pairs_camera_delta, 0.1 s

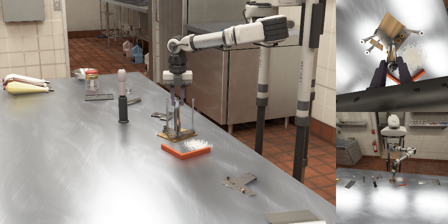R 37 -39 1773, 1 95 32, 100 0 0, 24. Base. Camera 648, -1 -95 -30

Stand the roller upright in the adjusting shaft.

position x=-1 y=+1 z=+0 rotation rx=+0.1 ry=+10.6 rz=+3.3 grip=-10 | base forward=+0 left=+0 turn_left=+0.0
